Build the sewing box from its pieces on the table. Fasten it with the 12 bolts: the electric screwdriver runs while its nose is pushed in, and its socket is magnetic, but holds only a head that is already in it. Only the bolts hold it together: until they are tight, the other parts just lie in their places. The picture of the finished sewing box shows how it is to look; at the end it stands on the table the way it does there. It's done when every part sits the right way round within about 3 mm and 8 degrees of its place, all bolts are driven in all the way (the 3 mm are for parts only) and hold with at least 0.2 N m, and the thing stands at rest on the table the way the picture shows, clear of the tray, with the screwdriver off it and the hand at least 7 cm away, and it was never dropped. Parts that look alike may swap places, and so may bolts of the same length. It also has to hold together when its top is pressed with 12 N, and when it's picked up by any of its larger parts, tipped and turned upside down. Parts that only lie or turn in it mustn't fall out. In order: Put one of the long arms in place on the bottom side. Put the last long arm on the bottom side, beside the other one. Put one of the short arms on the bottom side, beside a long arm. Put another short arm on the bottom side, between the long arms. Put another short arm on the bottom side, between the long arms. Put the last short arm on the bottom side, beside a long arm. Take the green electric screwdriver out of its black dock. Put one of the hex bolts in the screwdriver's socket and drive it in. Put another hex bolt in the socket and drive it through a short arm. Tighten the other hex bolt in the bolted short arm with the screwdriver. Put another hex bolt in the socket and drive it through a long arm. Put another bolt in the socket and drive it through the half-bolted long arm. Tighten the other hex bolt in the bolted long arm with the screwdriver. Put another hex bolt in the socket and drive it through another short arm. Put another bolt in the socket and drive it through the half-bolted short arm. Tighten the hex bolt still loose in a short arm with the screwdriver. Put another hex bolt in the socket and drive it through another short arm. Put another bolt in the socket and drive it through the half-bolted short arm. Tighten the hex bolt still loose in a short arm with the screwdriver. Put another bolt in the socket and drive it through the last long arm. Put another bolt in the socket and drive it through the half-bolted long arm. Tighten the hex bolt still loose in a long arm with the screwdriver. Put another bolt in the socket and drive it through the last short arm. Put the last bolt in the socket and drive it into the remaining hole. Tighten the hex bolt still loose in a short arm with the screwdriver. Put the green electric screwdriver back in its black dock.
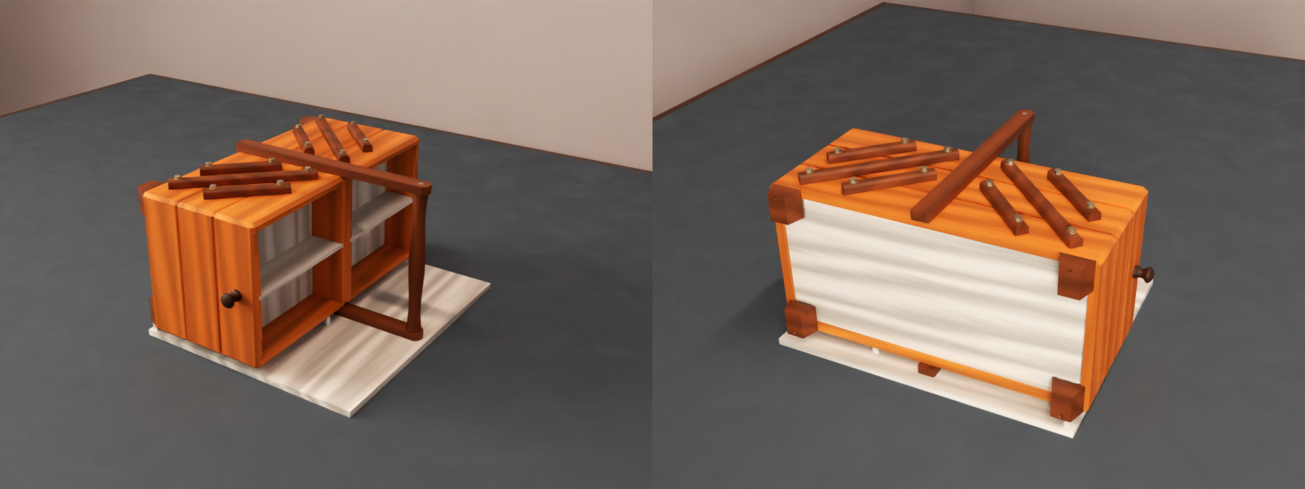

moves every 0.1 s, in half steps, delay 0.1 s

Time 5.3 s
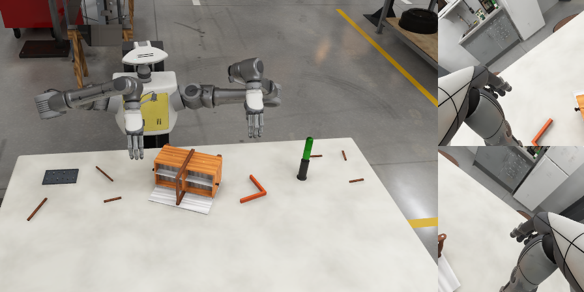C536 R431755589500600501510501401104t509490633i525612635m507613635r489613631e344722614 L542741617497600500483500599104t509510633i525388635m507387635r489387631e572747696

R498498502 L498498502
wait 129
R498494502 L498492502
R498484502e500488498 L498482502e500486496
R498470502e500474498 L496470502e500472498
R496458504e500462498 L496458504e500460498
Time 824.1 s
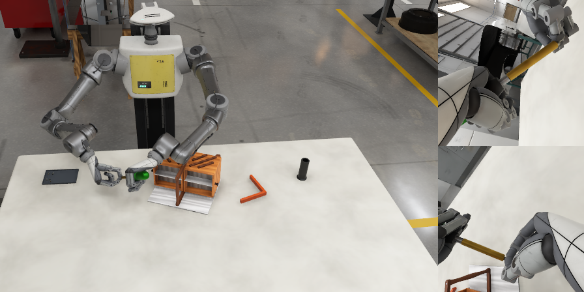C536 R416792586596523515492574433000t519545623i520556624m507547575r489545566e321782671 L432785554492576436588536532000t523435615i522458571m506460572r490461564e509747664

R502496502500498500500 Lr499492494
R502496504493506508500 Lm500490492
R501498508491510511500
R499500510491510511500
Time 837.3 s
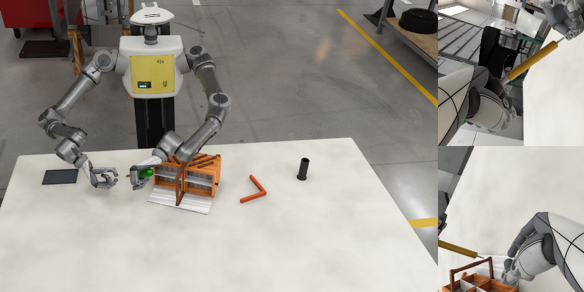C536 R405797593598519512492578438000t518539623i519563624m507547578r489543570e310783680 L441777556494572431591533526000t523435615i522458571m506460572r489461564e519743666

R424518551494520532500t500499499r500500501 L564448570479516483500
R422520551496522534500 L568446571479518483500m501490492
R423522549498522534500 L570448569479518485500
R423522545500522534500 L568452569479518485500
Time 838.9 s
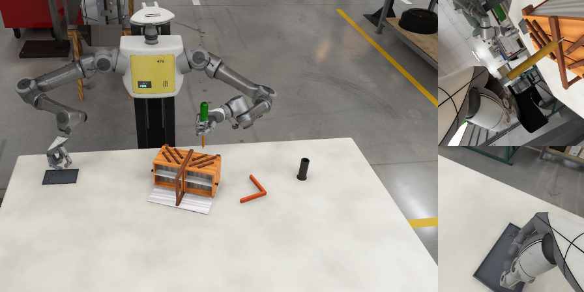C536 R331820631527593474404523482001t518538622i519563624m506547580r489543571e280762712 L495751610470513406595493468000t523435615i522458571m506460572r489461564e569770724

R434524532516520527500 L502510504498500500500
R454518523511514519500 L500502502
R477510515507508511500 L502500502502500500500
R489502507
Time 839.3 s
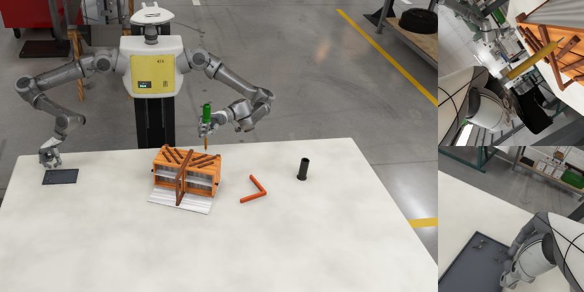C536 R319824637511597480401510494001t518538622i519563624m506547580r489543571e280762712 L495753610469512406595492468000t523435615i522458571m506460572r489461564e568772725

R498500502 Lm500490492
hold
hold
hold
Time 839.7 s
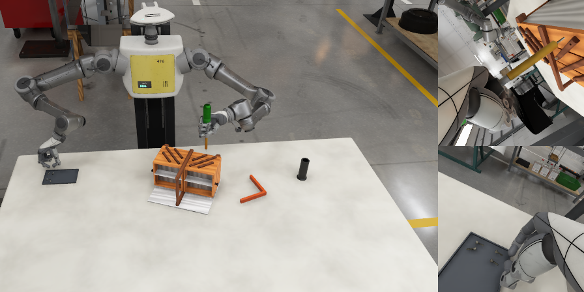C536 R319824637511597480401510495001t518538622i519563624m506547580r489543571e280762712 L495753610469512406595492468000t523435615i522458571m506460572r489461564e568772725

hold
hold
hold
hold
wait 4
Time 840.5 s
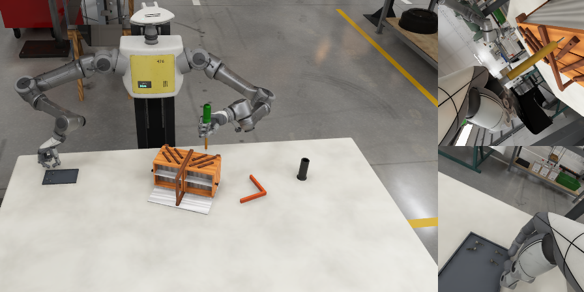C536 R319824637511597480401510495001t518538622i519563624m506547580r489543571e280762712 L495753610469512406595492468000t523435615i522458571m506460572r489461564e568772725

hold
hold
hold
hold
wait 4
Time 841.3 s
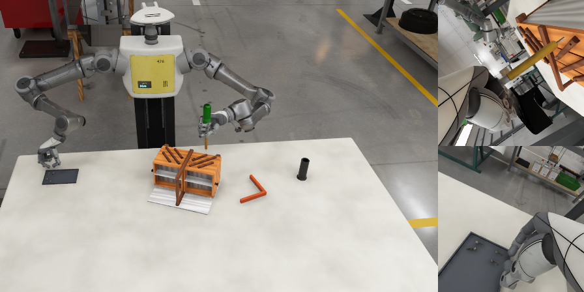C536 R319824637511597480401510495001t518538622i519563624m506547580r489543571e280762712 L495753610469512406595492468000t523435615i522458571m506460572r490461564e568772725

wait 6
Lr500492494
Lm501490492
hold
hold
Ri500499500 Lm500490492
R498500498 L500498498
R496504494t500502500i500497499m500500498r500500498 L499498492r499492494
R495510486500502500500m500500497r500500497e507504488 L499500490
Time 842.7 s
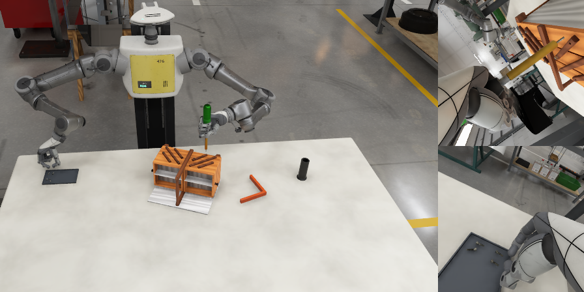C536 R319825635511598481401510495000t518538622i519562624m506547579r489543570e280762711 L495753609469512406595492468000t523435615i522458571m506460572r490461564e568772724

R491514479 L499500490m499490492
R493516484t500502500m500500497r500501498 L499500492
R497514492t500500501i500501501m500500503r500500503 L496502494
R500508498m500500502 L498502498r499492494
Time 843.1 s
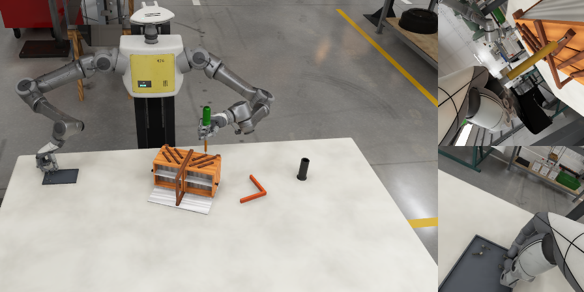C536 R317829632510598481401510496000t518540622i519561623m507547577r489544568e282764710 L495754607469512406595492468000t523435615i522458571m506460572r490461564e567772722

R500506500 L500504500
Rm500501502 L502502502
Rt500500499 L504500502
L502500504
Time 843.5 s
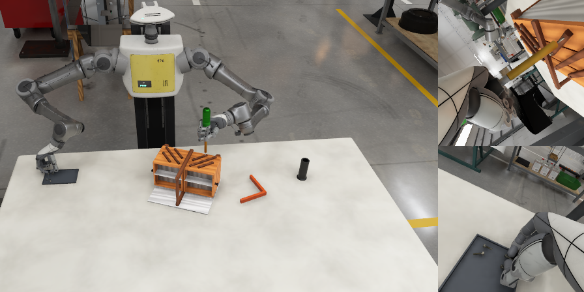C536 R317829632510598480401510496000t518540622i519561624m507547580r489543572e282765710 L495755607469512406595492468000t523435615i522458571m506460572r490461564e566773722

Ri499500500 L496498504
L498496502i501493489
L502496500
L500496500r498492494
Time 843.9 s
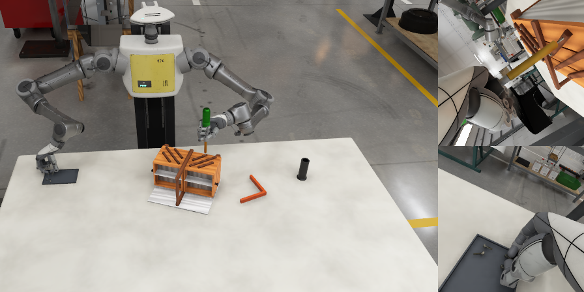C536 R317829632510598480401510496000t518540622i519561623m507547580r489543572e282765710 L495755606469512406595492468000t523435615i522458571m506460572r490461564e566773722

Ri499501501 L496496502
L498496500
L502496498
R500500502 L500498500
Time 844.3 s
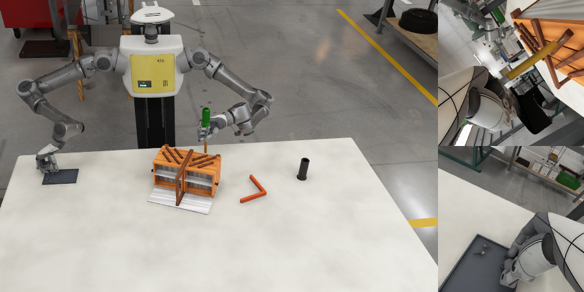C536 R317829632510598480401510496000t518540622i519561624m507547580r489543572e282765710 L495755606469512406595492468000t523435615i522458571m506460572r489461564e566773721

L496498504
L498498506m500490492r500492494
L502498506
hold
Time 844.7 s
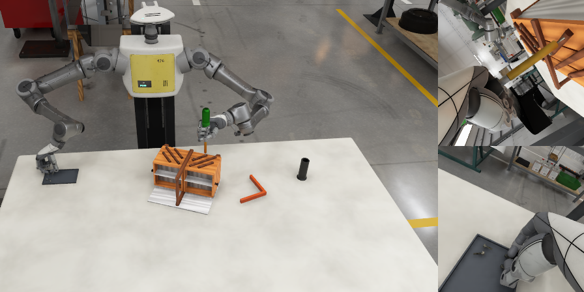C536 R317829632510598480401510496000t518540622i519561624m507547580r489543572e282765710 L495755606469512406595492468000t523435615i522458571m506460572r489461564e566773722

L502498502
hold
Ri499502500
hold
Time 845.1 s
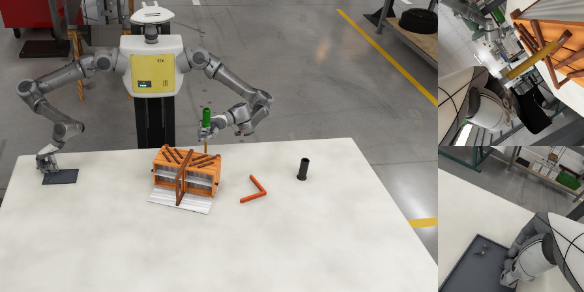C536 R318829632510598480401510496000t518540622i519561623m507547580r489543572e282765710 L495756606469512406595492468000t523435615i522458571m506460572r490461564e566773722

Ri499502501 Li501492490
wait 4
R498502502
hold
R500500502
Ri499501501
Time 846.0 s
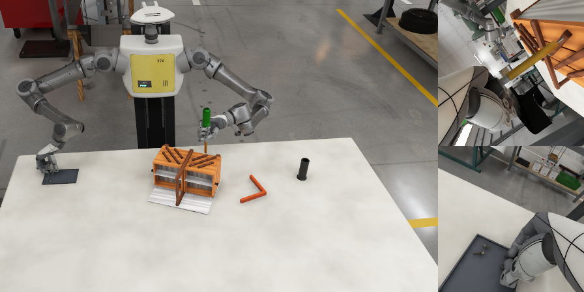C536 R317829632510598480401510496000t518540622i519561624m507547580r489543572e282765710 L495756606469512406595492468000t523435615i522458571m506460572r490461564e566773722

Rt500503501i500497501
Rt501504500i501496500
Rt501504500i501495500
Rt500501499i500499499 Li500492490
Rt500504499i500496498m500500498r500500498
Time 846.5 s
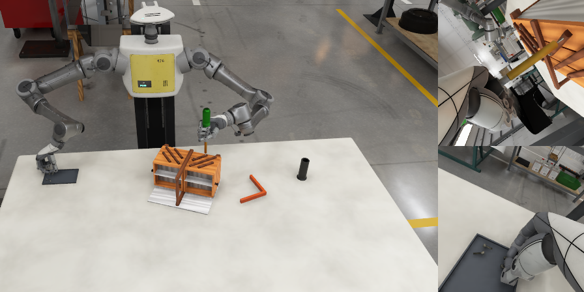C536 R317830632510598480401510496000t518543622i520557624m507547581r489543572e282765710 L495756606469512406595492468000t523435615i522458571m506460572r490461564e566773722

R500500502t500505499m500500496r500500497
Rr500500497
Rm500500497r500500497
Rm500500497r500500497
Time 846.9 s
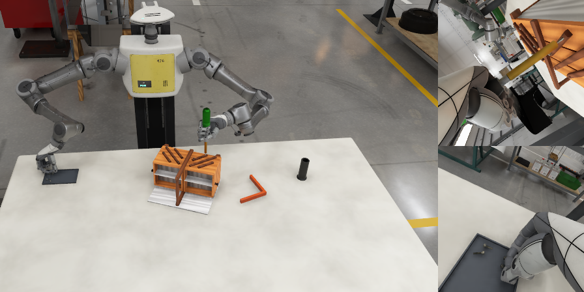C536 R317830632510597480401510496000t519544622i520556623m507547577r489544569e282765710 L495755606469512406595492468000t523435615i521458571m506460572r490461564e566773722

Rm500500497r500500497
Rm500500497r500501497e529592522
Rt500502499m500500497
Li501493490m501490493r499493493
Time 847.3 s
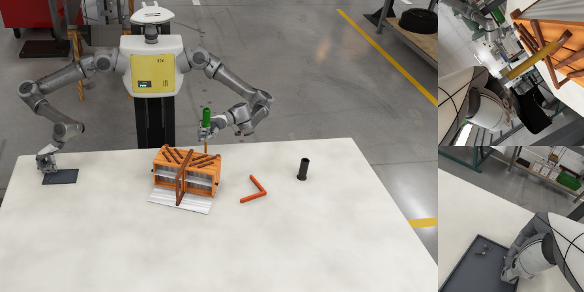C536 R318830632511597481401511495000t519544622i520556623m507548573r489544565e285776713 L495756606469512406595492468000t523435615i521458571m506460572r490461564e566773722

Rt500502499i500498499
Rm500500501r500500501
hold
Rm500500502 Lm500490492
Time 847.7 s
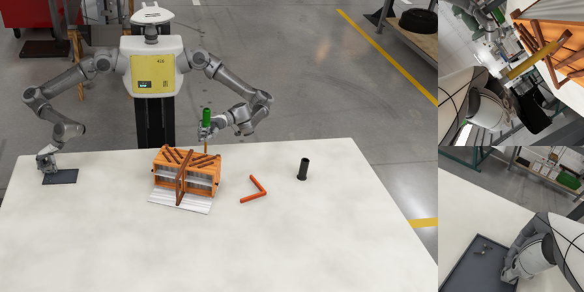C536 R317830632510597480401510496000t519544622i520556623m507548573r489545565e285776713 L495755606469512406595492468000t523435615i522458571m507460572r489461564e566773722

Rr500500501
Ri500499500 Lm499490492r499492494
Rm500500501 L500500500
hold
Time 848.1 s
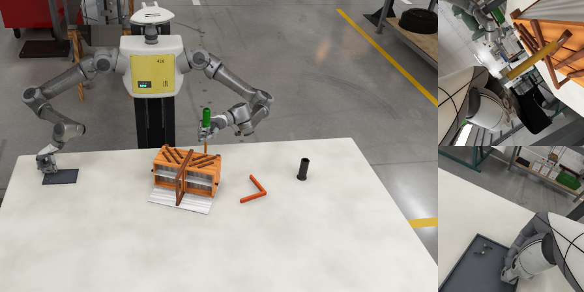C536 R317830632510597480401510496000t519544622i520556623m507547574r489545566e285776713 L495756606469512406595492468000t523435615i522458571m506460572r489461564e566773722

Rt500501499r500500501 L500502502
L500502502
L500502502
hold
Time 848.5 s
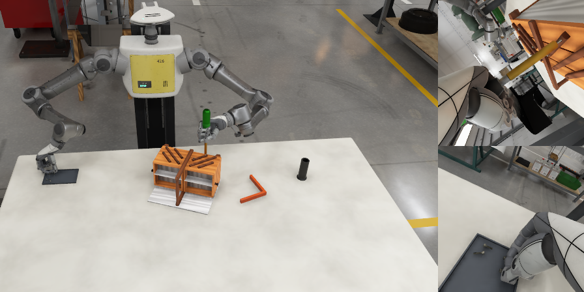C536 R317830632510597480401510496000t519544622i520556623m507547574r489545567e285776713 L495757606469512406595492468000t523435615i522458571m506460572r489461564e566774722

Rm500500501 L500500504
L500500506
hold
hold
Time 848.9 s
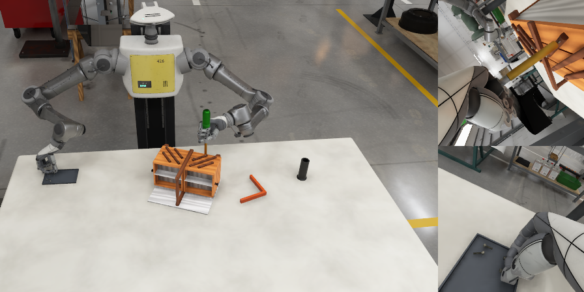C536 R317830632510597480401510496000t519544622i520556623m507547575r489545567e285776713 L495757606469512406595492468000t523435615i522458571m506460572r489461564e566774722

L500500500
L502500498
L502500498
L502500498
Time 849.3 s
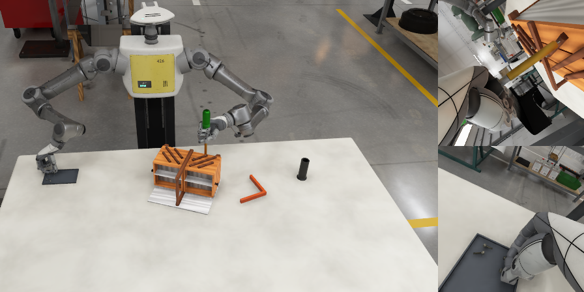C536 R317830632511597480401510496000t519543622i520556623m507547575r489545567e285776713 L495757606469513406595493468000t523435615i522458571m506460572r489461564e566774721

hold
hold
L502498504
L499498508
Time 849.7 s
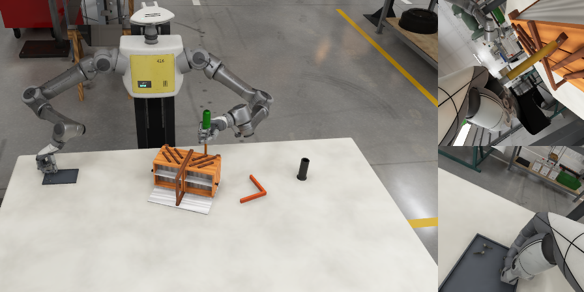C536 R317830632510597480401510496000t519543622i520556623m507547575r489545567e285776713 L495757606470513406595493468000t523435615i522458571m506460572r489461564e566774722

hold
hold
hold
Li501492490
hold
Lr500492494
Lm501490492
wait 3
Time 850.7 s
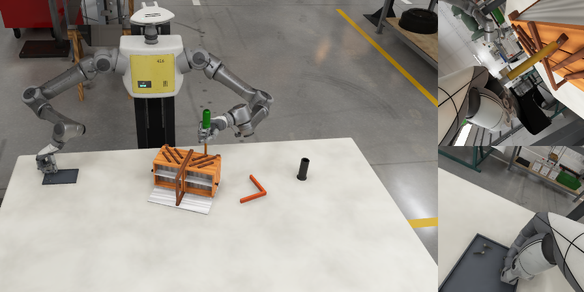C536 R317830632510597480401510496000t519543622i520556623m507547575r489545567e285776713 L495757606469513406595492468000t523435615i522458571m506460572r490461564e566774722

hold
hold
Lm500490492r499492494
hold
hold
Lm499490493
hold
hold
Lm500490492
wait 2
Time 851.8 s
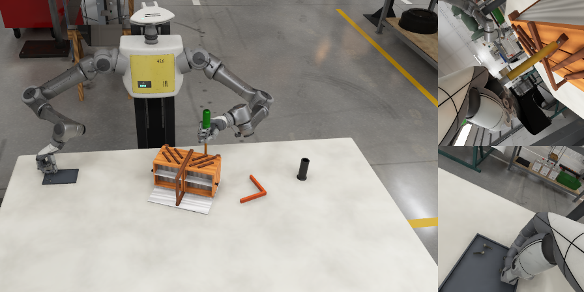C536 R317830632510597480401510496000t519543622i520556623m507547575r489545567e285776713 L495757606469513406595492468000t523435615i522458571m506460572r490461564e566774722

Ri500498499
hold
hold
Rt500502500
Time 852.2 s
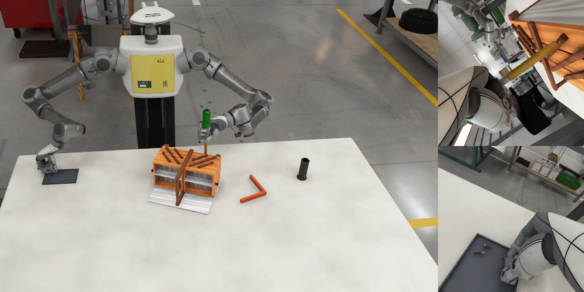C536 R317830632510597480401510496000t519543622i520556623m507547575r489545567e285776713 L495757606469513406595492468000t523435615i522458571m506460572r490461564e566774722

hold
hold
hold
hold
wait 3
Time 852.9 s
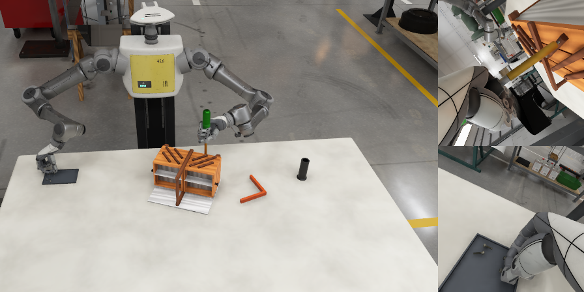C536 R317830632511597480401510496000t519544622i520556623m507547575r489545567e285776713 L495757606469513406595492468000t523435615i522458571m506460572r489461564e566774722

Lr499492495
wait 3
Lr499492494
hold
hold
L500500502
L500502502
L500504502
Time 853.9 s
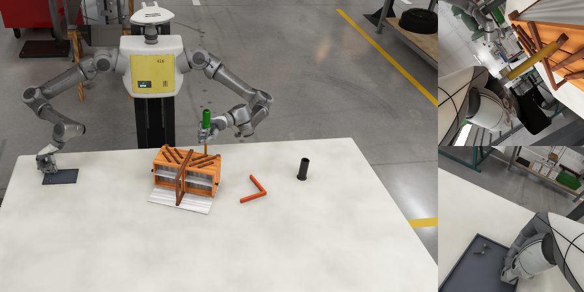C536 R317830632511597480401510496000t519544622i520556623m507547575r489545567e285776713 L495757606469513406595492468000t523435615i522458571m506460572r489461564e566774722

L500504502
L500506502
hold
L502506502
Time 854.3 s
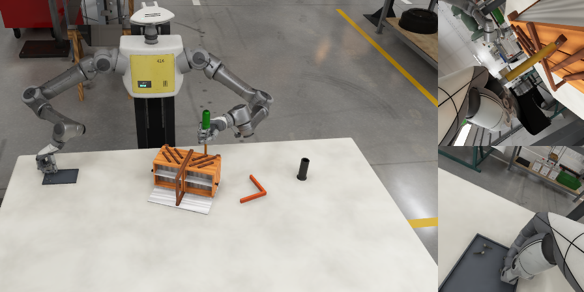C536 R317830632511597480401510496000t519544622i520556623m507547575r489545567e285776713 L495758606469513406594492468000t523435615i522458571m506460572r489461564e566774722

hold
Lm501490492
hold
hold
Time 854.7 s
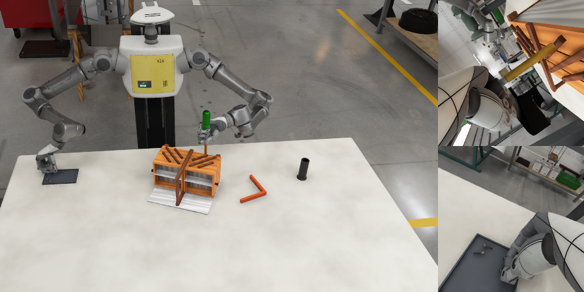C536 R317830632511597480401510496000t519544622i520556623m507547575r489545567e285776713 L495758606469514406595493468000t523435615i522458571m506460572r489461564e566774722

L500502502
Lm500490492
hold
hold
